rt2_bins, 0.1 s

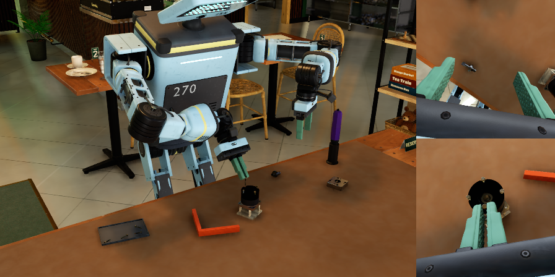R 441 -18 127, 69 2 -72, 3 -100 0, 6. L 430 247 224, 0 0 -100, 50 -87 0, 80. Camera 1559 -826 870, -78 47 -40, 52 86 -1

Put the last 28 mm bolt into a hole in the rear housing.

0 129 128 127 128 128 128 247 128 128 128 128 128 128 68
